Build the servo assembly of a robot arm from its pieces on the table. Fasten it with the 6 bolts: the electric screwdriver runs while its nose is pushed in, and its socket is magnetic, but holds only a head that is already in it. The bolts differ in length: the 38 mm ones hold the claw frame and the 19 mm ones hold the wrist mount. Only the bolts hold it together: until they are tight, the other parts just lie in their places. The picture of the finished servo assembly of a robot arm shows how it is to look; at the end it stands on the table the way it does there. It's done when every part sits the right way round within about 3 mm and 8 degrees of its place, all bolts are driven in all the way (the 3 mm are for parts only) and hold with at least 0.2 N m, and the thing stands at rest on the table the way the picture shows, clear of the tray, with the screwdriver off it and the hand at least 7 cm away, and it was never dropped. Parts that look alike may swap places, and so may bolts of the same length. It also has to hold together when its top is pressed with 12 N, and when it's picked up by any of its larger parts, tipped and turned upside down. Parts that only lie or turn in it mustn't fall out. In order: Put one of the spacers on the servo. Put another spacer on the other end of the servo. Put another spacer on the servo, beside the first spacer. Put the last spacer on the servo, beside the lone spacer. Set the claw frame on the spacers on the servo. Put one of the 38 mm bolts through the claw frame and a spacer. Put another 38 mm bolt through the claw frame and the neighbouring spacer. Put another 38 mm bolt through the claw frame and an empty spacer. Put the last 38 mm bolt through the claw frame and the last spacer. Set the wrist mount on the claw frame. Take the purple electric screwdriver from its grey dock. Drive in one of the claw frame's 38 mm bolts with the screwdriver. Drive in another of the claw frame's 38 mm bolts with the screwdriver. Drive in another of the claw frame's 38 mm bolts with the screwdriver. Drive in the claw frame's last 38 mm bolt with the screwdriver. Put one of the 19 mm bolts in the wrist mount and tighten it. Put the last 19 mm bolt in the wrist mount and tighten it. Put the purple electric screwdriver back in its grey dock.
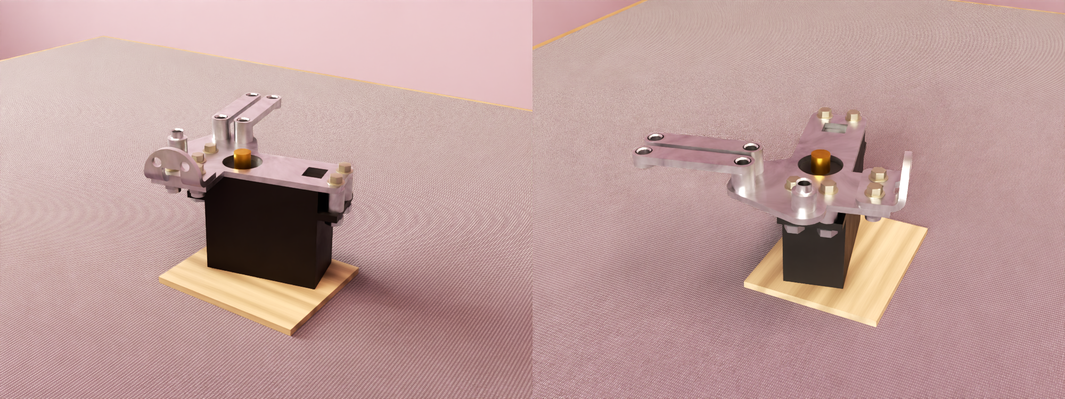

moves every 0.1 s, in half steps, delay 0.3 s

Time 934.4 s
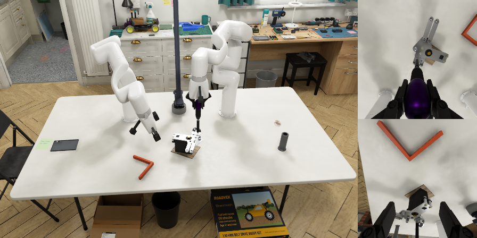C535 R462747569527595513460499592080e400655652 L521719593500600498400500495035e577650686

L504504498
L504504500
L506506502
L506506504
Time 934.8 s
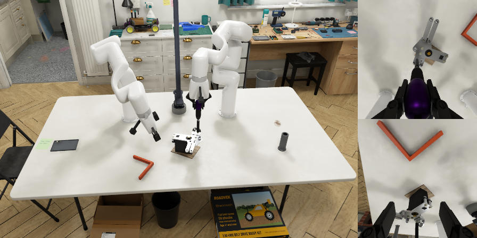C535 R462747569527595513460499592080e400655652 L521719593499600499400499495035e577650686

L504504506
L500504506
L498504504
L498504502
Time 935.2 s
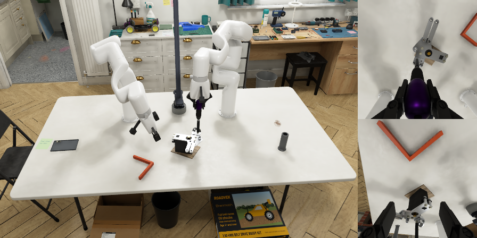C535 R462747569527595513460499592080e400655652 L522718593498600498400498495035e578650687

L498504500
L498504500
L498504500
hold
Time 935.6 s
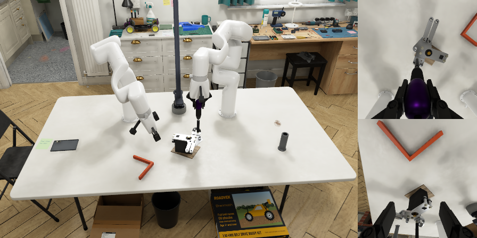C535 R462747569527595513460499592080e400655652 L521718593499600498400499495035e577650687

hold
hold
hold
L500508500
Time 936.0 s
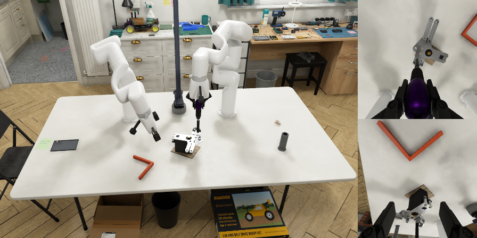C535 R462747569527595513460499592080e400655652 L521718593499600498400499495035e577650687

L500510500
L502514500
L502514500
L502516502
L500508500
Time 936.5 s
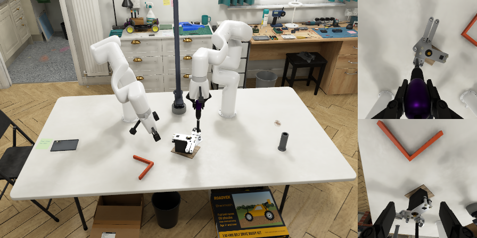C535 R462747569527595513460499592080e400655652 L521719593499600498400499495035e577650686

L500512502
L500512502
L500512502
L500512502
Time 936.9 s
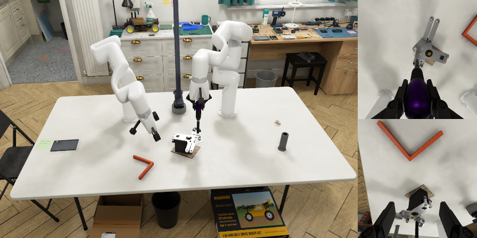C535 R462747569527595513460499592080e400655652 L521720593499600498400499495035e577650686

hold
hold
hold
L502512502
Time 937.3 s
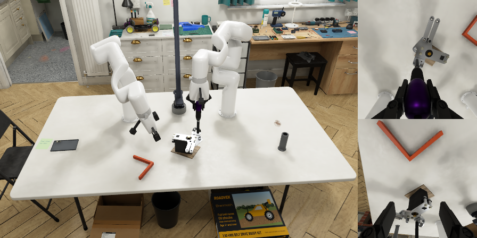C535 R462747569527595513460499592080e400655652 L521721593499600498400499495035e577650686

hold
hold
hold
hold
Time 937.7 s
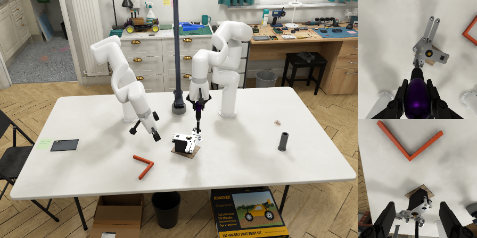C535 R462747569527595513460499592080e400655652 L521721593499600498400499495035e577650686

hold
L502510502
L500512502
hold
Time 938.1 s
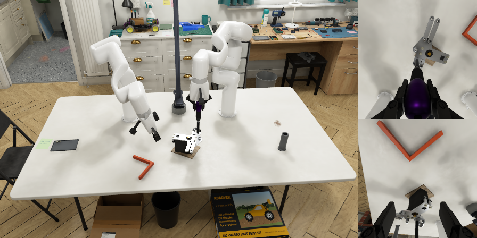C535 R462747569527595513460499592080e400655652 L521721593499600498400499495035e577650686

hold
hold
L502512502
hold
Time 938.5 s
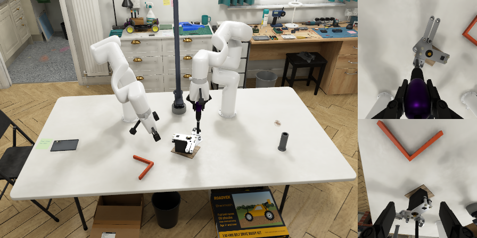C535 R462747569527595513460499592080e400655652 L521722593499600498400499495035e577650686

L502512502
hold
L500512502
L500512502
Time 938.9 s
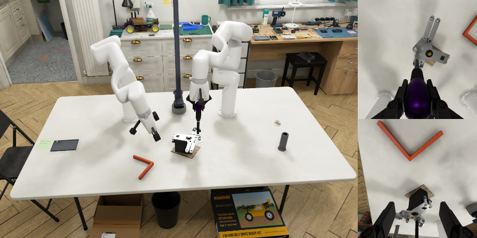C535 R462747569527595513460499592080e400655652 L521722593499600498400499495035e577650687

hold
hold
hold
hold
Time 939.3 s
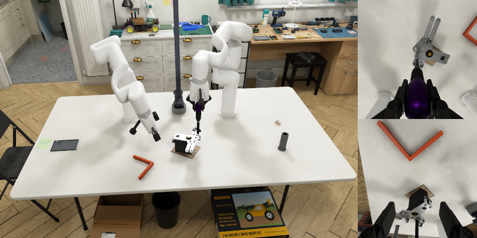C535 R462747569527595513460499592080e400655652 L521722593499600498400499494035e577650687

hold
L500512502
hold
hold
L502512502
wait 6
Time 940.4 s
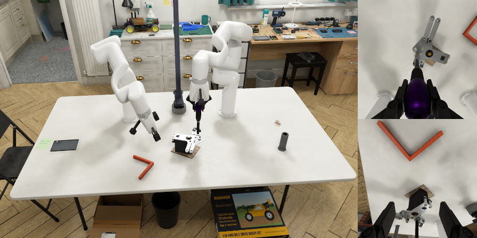C535 R462747569527595513460499592080e400655652 L521722593499600498400499495035e577650687

L500510500
L500506500
L500504500
L502504502502500500500
L500494502
L500478500
L500476500
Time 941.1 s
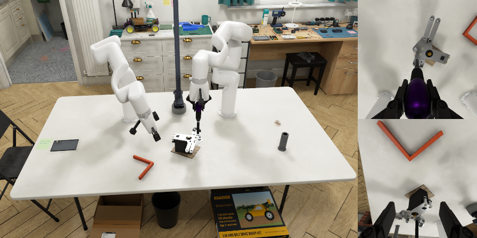C535 R462747569527595513460499592080e400655652 L521722593499600498400499495035e577650686

L500476498
hold
hold
hold
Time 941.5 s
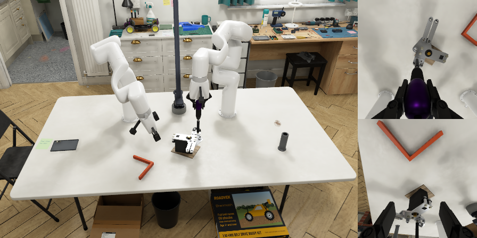C535 R462747569527595513460499592080e400655652 L521718593499600499400499495035e577650686

hold
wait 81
R490494502504498504500
R474486507512494510496
R448484512520492513500
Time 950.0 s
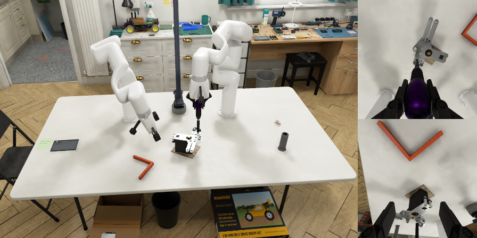C535 R462747569527595513460499592080e400655652 L521718593499600499400499495035e577650686

R423488523525492517489
R407496527525492519500
R407500527521492517489e486506495
R403508528518494513500
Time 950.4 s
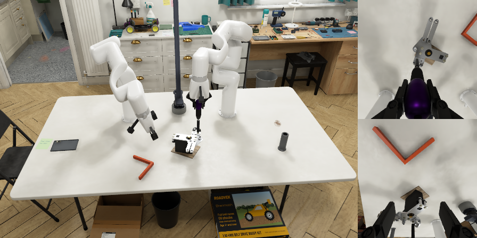C535 R454744571519595524456487589078e399656650 L521718593499600499400499495035e577650686

R399512530514494511492
R399514532512494510500
R395514530510496510494e497496518
R393516530508498510500
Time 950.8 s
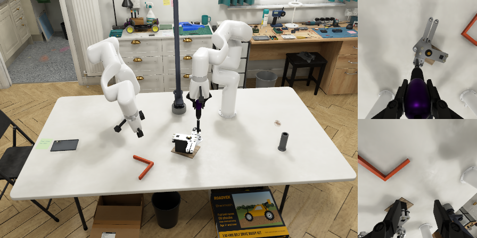C535 R431745578506592538454468583056e398656651 L521718593499600499400499495035e577650686

R399518530506498508495
R397520530504498506500
R395524530504498506495e501496516
R401522528502498506500
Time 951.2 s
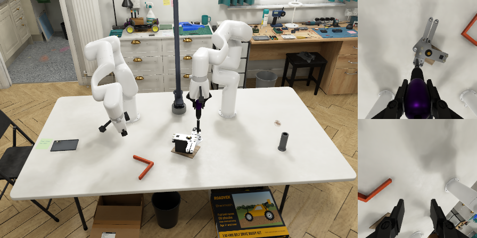C535 R412748583500590543455462580049e399654656 L521718593499600499400499495035e577650686

R401522526500500506496
R401518522498500504500e490500512
R399520522496498504500
R399520522
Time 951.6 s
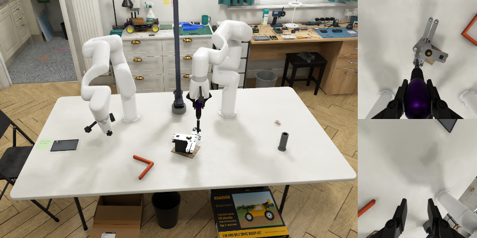C535 R390752590497589546456458579038e399653659 L521718593499600499400499495035e577650686

R403520524494498502500
R399520526492500502500e480502513
R401518524492500502503
R403518524490500502500
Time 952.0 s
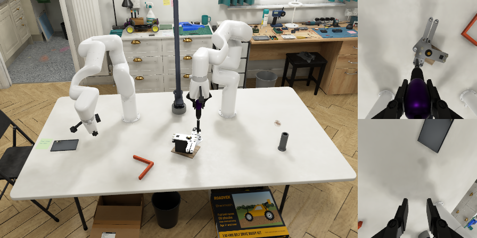C535 R369757594495590544455459579036e395654661 L521718593499600499400499495035e577650686

R401520522488500502500
R401524526486500501496
R403526526484500499500e461512521
R405526523482500499500
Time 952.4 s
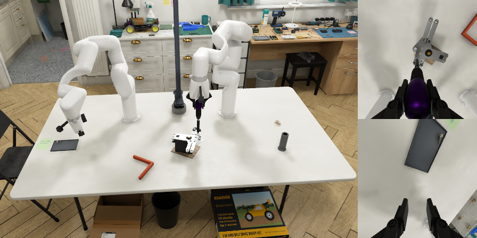C535 R347761600494592538456463582039e389655663 L521718593499600499400499495035e577650686

R405532521480500499500
R407536519474500497500
R411542519470500495500e447526540
R425542517470500495500
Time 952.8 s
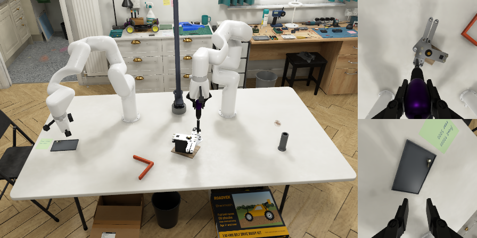C535 R326767605496596527456474586035e380658668 L521718593499600499400499495035e577650686

R448540514472500497500
R472526503480500499500
hold
R500500496
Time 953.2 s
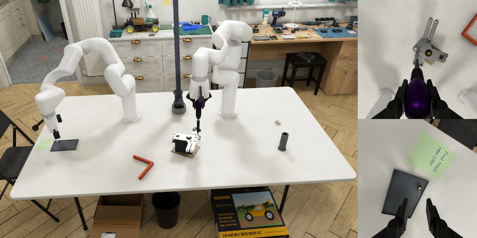C535 R309775609500600508455493589035e370664676 L521718593499600499400499495035e577650686

hold
hold
R500500500 L500498500
hold
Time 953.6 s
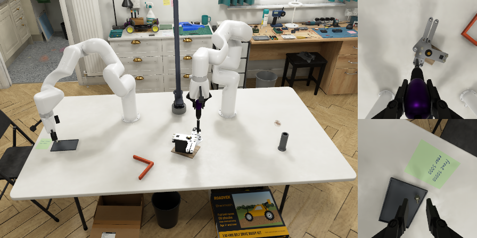C535 R307778610500600502455499589035e369665677 L521718593499600499400499495035e577650686

hold
hold
hold
hold
hold
hold
hold
hold
hold
hold
R500500500
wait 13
R500500500498500500491
R500508498498498500500
R500520498500496500487
R502528496
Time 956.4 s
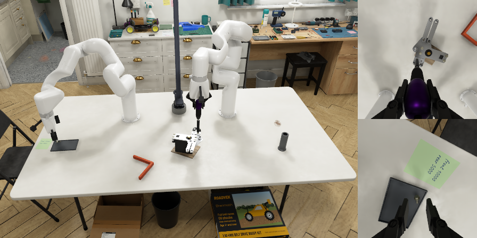C535 R307778610500600501455499589035e369665677 L521718593499600499400499495035e577650686

R498530500500496500497
R500526498
R502522500
R500514500
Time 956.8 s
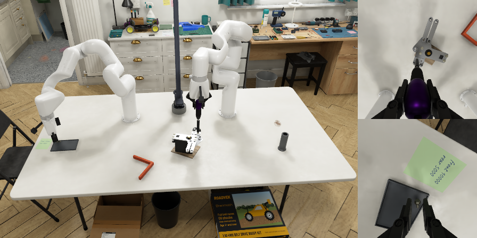C535 R307784609501600501452500588021e366667677 L521718593499600499400499495035e577650686

R498510500
hold
hold
hold
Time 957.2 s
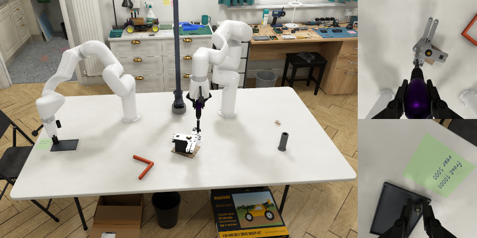C535 R306786609500600501452499588021e364669676 L521718593499600499400499495035e577650686

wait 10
R500502502500498500500
R502500500500494500500e496504508
R502500500500492500500
hold
hold
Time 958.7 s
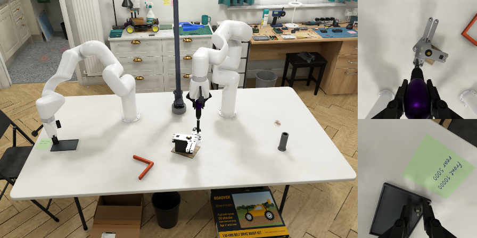C535 R306786609500600501451499587021e364669677 L521718593499600499400499495035e577650686

R500500500500500500479
hold
hold
hold
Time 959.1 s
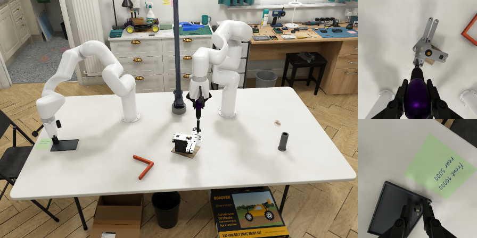C535 R307786609500600501449499586021e364669677 L521718593499600499400499495035e577650686

hold
hold
hold
hold
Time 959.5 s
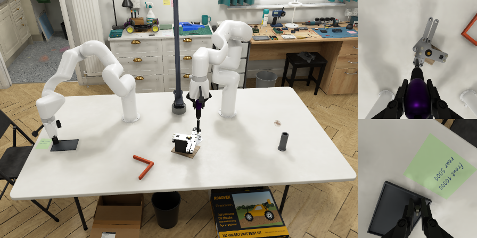C535 R307786609500600501449499586014e364669677 L521718593499600499400499495035e577650686

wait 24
R500490500500498500500
R500470500500496500500
R502458500500490500500
R506468498500476498500
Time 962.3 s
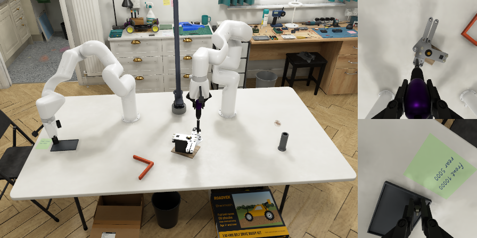C535 R307786609500600501449499586014e364669677 L521718593499600499400499495035e577650686

R510484496500464498500
R510490496500462500500
R512492494500460500500
R514494493500462500500e498502512
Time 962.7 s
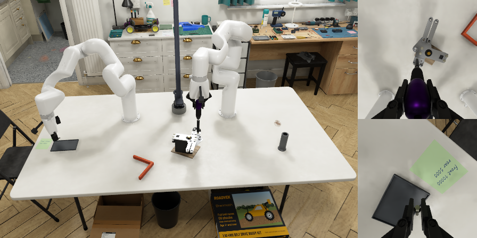C535 R308779609500600501435500576014e368666678 L521718593499600499400499495035e577650686

R516494491500462500500
R518496491500462500500
R520498491500460498500
R520498493500462498500
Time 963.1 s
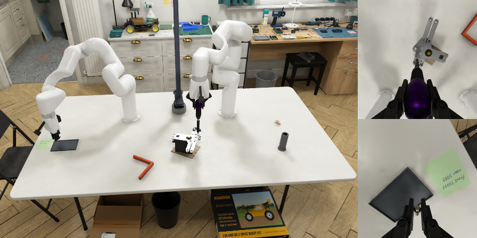C535 R310778607500600501416499555014e368666680 L521718593499600499400499495035e577650686

R522498493500462500500
R522498491500460500500
R520500491500462500500e496504510
R518500491500462500500
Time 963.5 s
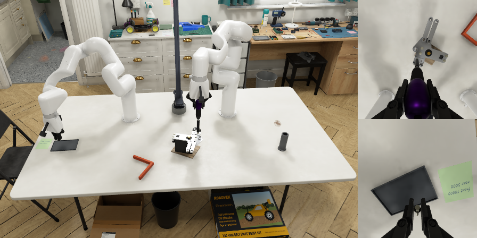C535 R315777605500600501404500528014e369666682 L521718593499600499400499495035e577650686

R520502491500462500500
R514502493500462500500
R514506495500462500500
R512504494500462500500
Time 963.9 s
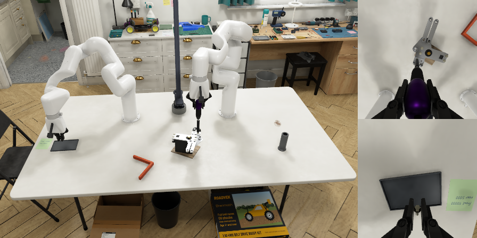C535 R319777603500600501400500499014e368666683 L521718593499600499400499495035e577650686

R510506496500462500500e488512510
R506508498500466500500
R504510500500476500500
R502504498500488500500
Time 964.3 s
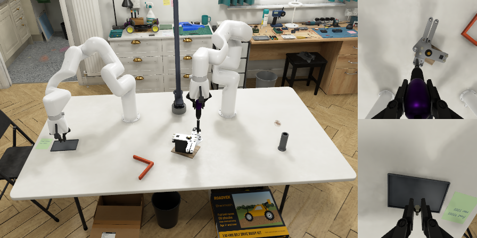C535 R322778601500600500405500468014e366668685 L521718593499600499400499495035e577650686

hold
hold
hold
hold
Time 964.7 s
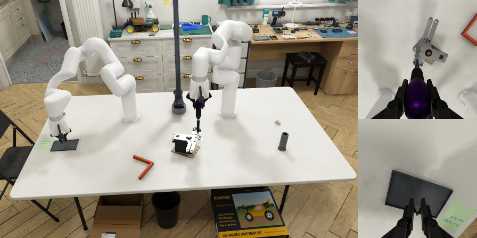C535 R322779601500600500408500460014e365669685 L521718593499600499400499495035e577650686

R500502500
R500508502
R500512502
R500512502
R500510500
R500510500
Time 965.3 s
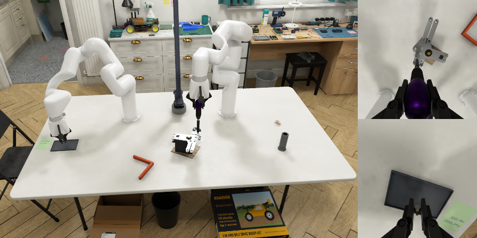C535 R322781602500600500408500460014e364670685 L521718593499600499400499495035e577650686

R500512500
R498510500
R498510500
R498510498
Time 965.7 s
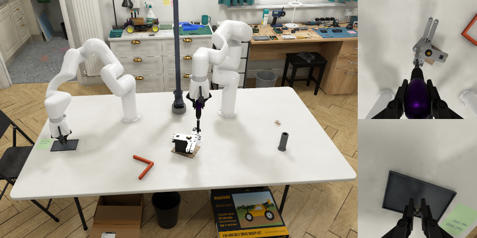C535 R322783602500600501408500460014e363671685 L521718593499600499400499495035e577650686

R500512500
R498510500
R500508500
R500504500
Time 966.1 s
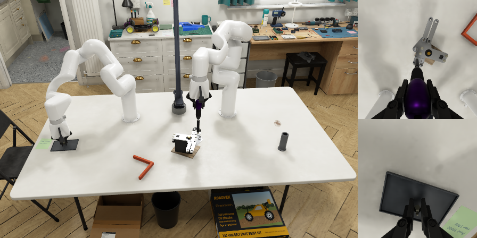C535 R322785601500600501408500460014e362672684 L521718593499600499400499495035e577650686

R500504502
R500504500
R500500500
hold
hold
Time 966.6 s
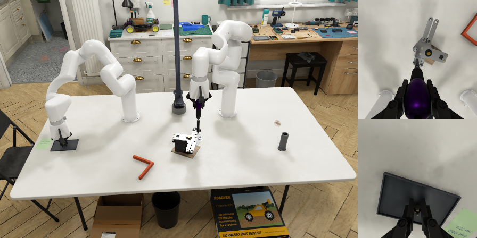C535 R322786601500600500408500460014e362672684 L521718593499600499400499495035e577650686

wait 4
R500500500500500500514
R500500500500500500507
hold
hold
hold
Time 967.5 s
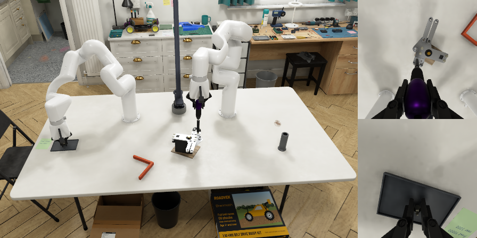C535 R322786601500600500408500460014e362672684 L521718593499600499400499495035e577650686

hold
R500492500
R500474500
R500460500
R500454500
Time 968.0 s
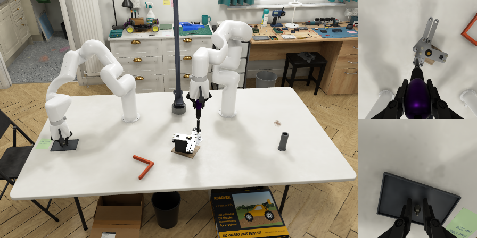C535 R322786601500600500408500460021e362672684 L521718593499600499400499495035e577650686

R500464502
R500480500
hold
hold
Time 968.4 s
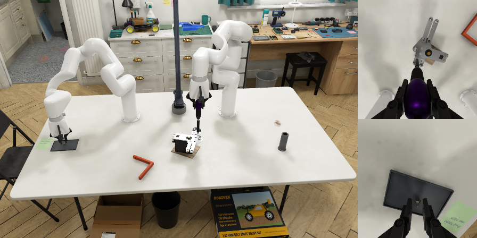C535 R322778602499600500408500460021e367668685 L521718593499600499400499495035e577650686

hold
hold
hold
hold
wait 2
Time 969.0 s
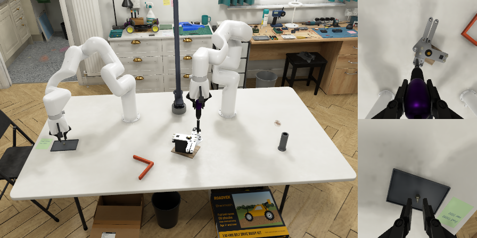C535 R322777602500600500408500460021e367668685 L521718593499600499400499495035e577650686

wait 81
R500500500502502500500
R500498500504512502500
R498498500508522504500
R498500502510530506500
R500500502512536508500
R500498500512536510500e507492472
R500498500512536510504
